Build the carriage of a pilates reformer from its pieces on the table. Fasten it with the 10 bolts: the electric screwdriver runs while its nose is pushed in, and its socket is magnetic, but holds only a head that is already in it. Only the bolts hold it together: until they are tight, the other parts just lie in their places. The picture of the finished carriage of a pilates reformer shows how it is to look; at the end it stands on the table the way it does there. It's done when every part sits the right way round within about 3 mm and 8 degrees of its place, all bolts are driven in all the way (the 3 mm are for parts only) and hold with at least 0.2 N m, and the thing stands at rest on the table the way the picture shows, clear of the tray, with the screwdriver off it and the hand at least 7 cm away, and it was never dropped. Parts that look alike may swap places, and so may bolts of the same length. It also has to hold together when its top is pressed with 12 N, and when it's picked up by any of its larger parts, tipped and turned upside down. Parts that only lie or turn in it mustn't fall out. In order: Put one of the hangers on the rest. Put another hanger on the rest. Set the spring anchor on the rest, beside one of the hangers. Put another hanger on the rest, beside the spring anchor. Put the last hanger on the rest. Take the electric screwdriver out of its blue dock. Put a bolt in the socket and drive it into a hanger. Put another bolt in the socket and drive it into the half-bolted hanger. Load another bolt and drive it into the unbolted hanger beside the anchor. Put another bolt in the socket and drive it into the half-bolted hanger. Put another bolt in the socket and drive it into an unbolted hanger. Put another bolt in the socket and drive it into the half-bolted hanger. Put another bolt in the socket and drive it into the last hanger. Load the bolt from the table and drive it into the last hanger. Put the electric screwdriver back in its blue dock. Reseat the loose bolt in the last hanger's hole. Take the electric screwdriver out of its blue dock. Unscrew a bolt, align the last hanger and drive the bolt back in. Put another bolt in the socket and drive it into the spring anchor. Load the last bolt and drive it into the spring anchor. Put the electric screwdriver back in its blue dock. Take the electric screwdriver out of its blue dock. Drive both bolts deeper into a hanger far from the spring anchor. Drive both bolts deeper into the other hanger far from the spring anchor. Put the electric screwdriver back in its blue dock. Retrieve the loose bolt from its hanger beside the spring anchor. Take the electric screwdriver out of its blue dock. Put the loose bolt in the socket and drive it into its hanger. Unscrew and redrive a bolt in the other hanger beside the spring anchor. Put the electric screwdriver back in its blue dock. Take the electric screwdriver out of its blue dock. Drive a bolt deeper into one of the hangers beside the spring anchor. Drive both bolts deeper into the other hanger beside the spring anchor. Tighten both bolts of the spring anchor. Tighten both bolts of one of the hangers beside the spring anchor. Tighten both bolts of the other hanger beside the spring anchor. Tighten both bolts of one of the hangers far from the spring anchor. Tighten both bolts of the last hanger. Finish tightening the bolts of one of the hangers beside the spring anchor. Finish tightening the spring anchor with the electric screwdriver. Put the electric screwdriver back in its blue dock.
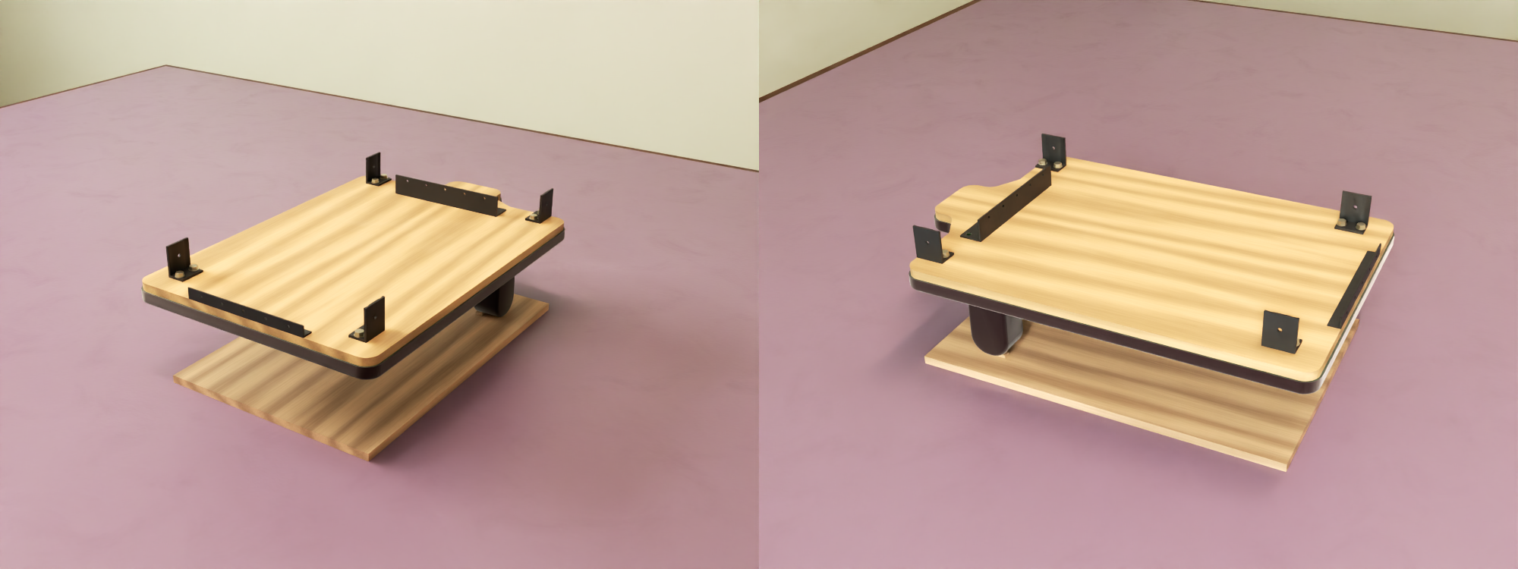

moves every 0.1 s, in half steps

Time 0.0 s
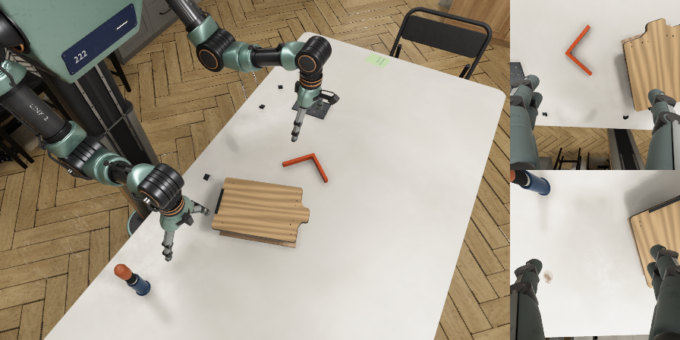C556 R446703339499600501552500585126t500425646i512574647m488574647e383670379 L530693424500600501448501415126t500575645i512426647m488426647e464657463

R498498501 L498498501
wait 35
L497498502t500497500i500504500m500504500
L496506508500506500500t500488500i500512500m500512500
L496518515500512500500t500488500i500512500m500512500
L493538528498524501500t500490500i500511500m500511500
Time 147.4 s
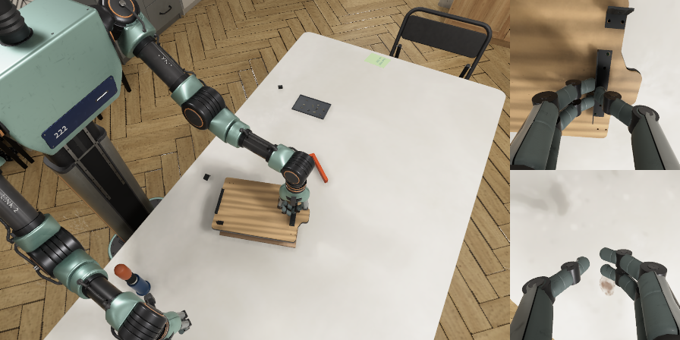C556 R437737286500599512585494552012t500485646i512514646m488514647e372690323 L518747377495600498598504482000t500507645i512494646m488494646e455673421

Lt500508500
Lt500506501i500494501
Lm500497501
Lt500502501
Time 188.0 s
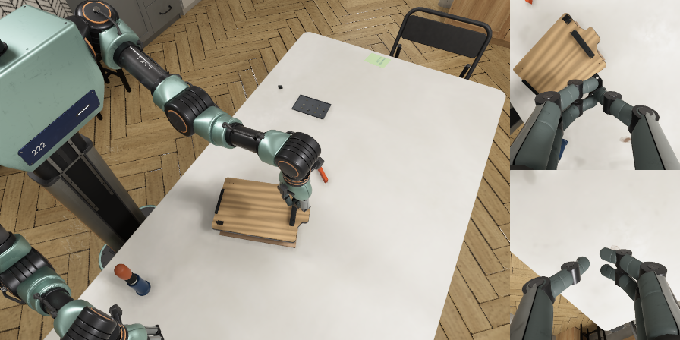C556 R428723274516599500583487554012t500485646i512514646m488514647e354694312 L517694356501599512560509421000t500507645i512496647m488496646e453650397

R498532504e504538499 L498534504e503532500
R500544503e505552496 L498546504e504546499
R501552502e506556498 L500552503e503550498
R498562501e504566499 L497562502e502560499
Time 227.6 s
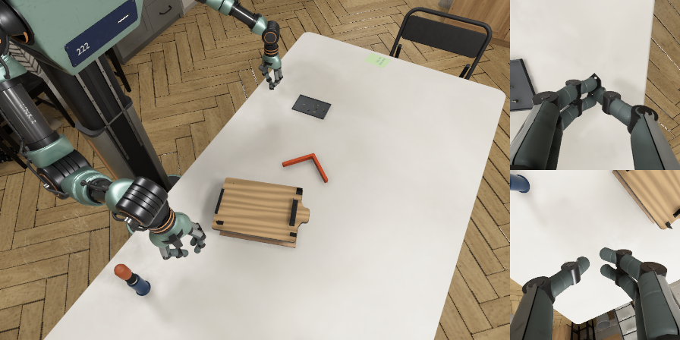C556 R450692321516599500583487554012t500485646i512514646m488514647e376664358 L504757535502599490422508562000t500506645i512494646m488495646e439651544

B478438500
B478439500
B480444501
Li500502499 B482451500
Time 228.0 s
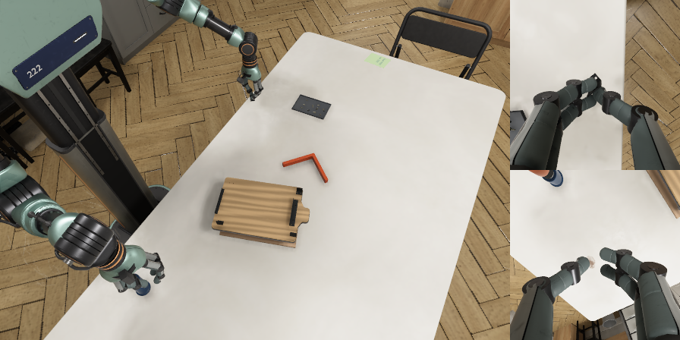C556 R429692304516599500583486554012t500485646i512514646m488514647e356664342 L483757518502600490422508562000t500506645i512494647m488495646e419651527

B486461500
B490473500
L504502505 B495486500
hold
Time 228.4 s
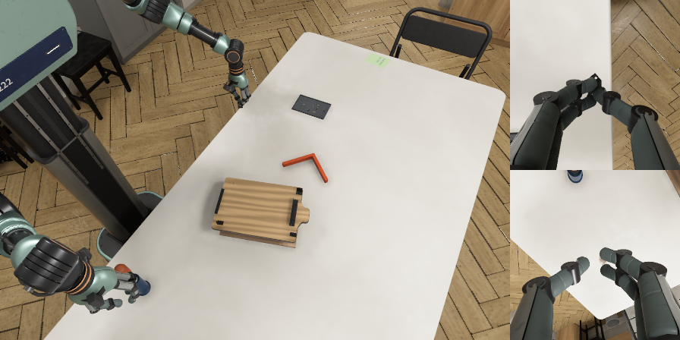C556 R418692295516599500583486554012t500485646i512514646m488514647e346664334 L472756509503600491422508562000t500506645i512494647m488495646e409651518

hold
hold
hold
hold
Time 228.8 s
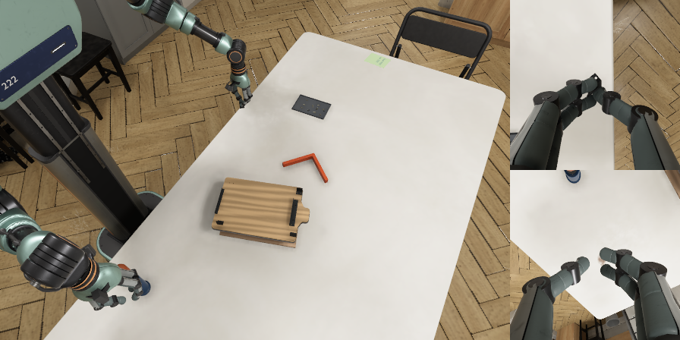C556 R420692297516599500583487554012t500485646i512514646m488514647e346664334 L474757511502599490422508562000t500506645i512494647m488495646e409651519

hold
hold
hold
hold
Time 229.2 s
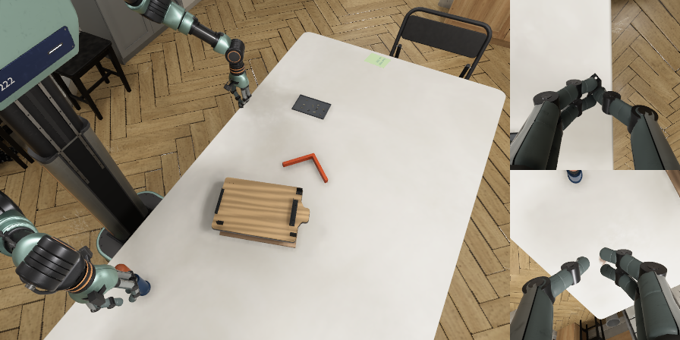C556 R419692296516599500583487554012t500485646i512514646m488514647e346664334 L473756510502600490422508562000t500506645i512494647m488495646e409651519

hold
hold
hold
Li500502499
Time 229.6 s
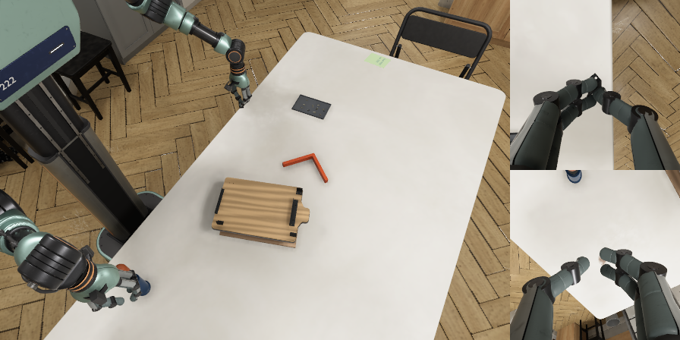C556 R419692297516599500583487554012t500485646i512514646m488514647e346664334 L473757510502599490422508562000t500506645i512494647m488495646e409651519

hold
hold
hold
hold
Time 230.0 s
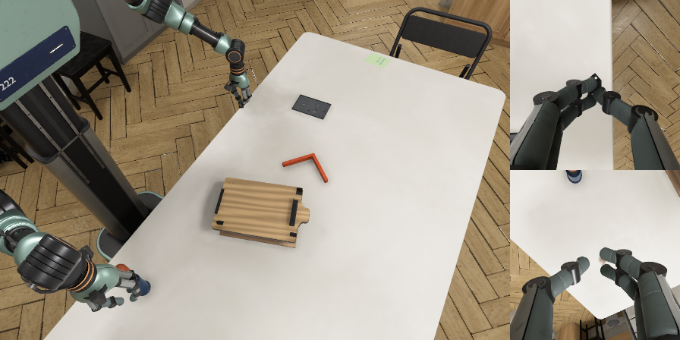C556 R419692297516599500583487554012t500485646i512514646m488514647e346664334 L473757510502599490422508562000t500506645i512494646m488495646e409651519

hold
L494496489500502500500
L492494476498502501500
L487492452498504504500
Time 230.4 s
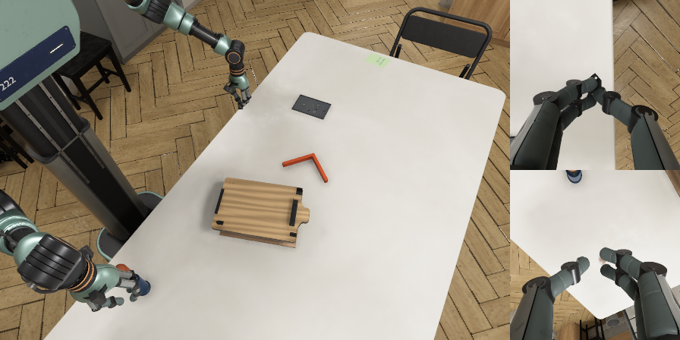C556 R419692297516599500583487554012t500485646i512514646m488514647e346664334 L473756507501599490422507563000t500506645i512494646m488495646e408651519

L483490430496508505500
L481492407498512507500
L482496394498512507500
L484498385498512507500
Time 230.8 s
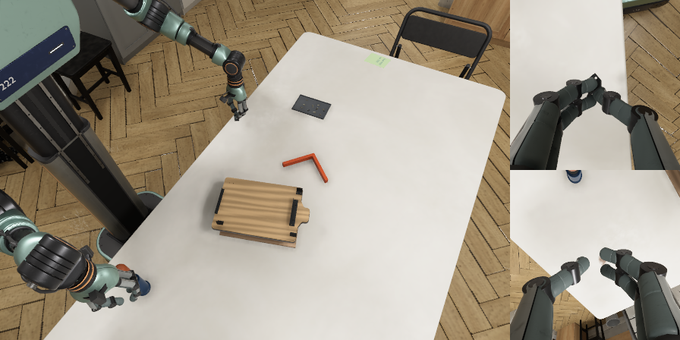C556 R419692296516599500583487554012t500485646i512514646m488514647e346664334 L469755488496599488427505568000t500506645i512494646m488495646e406656514

L487496385496512505500
L492492384496514505500
L492488389498512504500
L491482387498512501500
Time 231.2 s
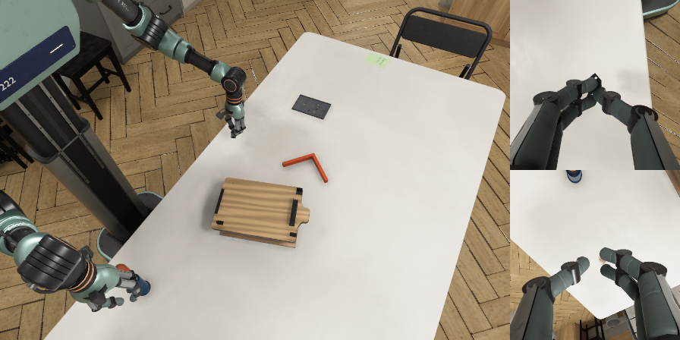C556 R419692296516599500583487554012t500485646i512514646m488514647e346664334 L468754465492599487433504574000t500506645i512494646m488495646e405664501

L491476390500510500500
L495468389502510499500
L499460391502508499500
L503454393500508497500
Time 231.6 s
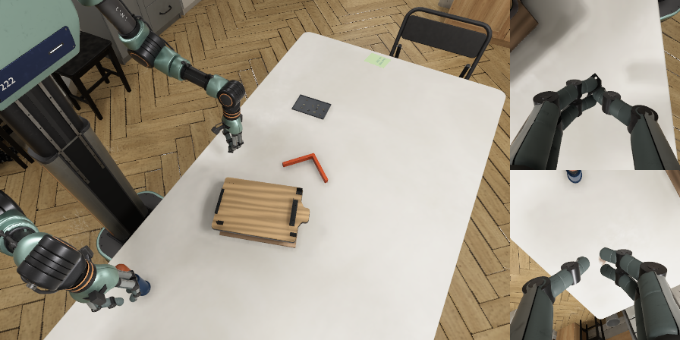C556 R419692296516599500583487554012t500485646i512514646m488514647e346664334 L467747442492599488438504579000t500506645i512495646m488495646e404669486

L504452395502506496500
L505452399502506496500
L505452402502504496500
L505464406504502495500
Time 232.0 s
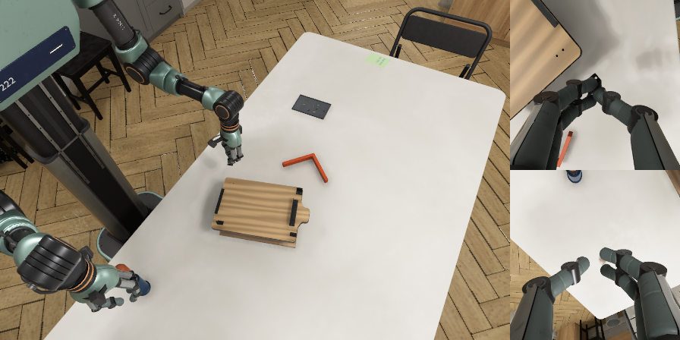C556 R419692296516599500583487554012t500485646i512514646m488514647e346664334 L468738421494599490441505581000t500506645i512495646m488495646e403672469

L504482415504502495500
L503500433501502494500
L502514452
L501518477500500497500
